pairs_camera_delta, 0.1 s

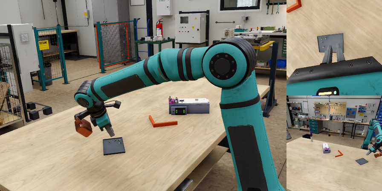R -138 158 1179, 32 73 61, 30 53 -79, 14. Base. Camera 1361, -5 -95 -30

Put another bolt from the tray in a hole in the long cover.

position x=+3 y=+2 z=+11 rotation rx=+7.2 ry=+19.1 rz=+9.9 grip=+1 | base forward=+0 left=+0 turn_left=+0.0
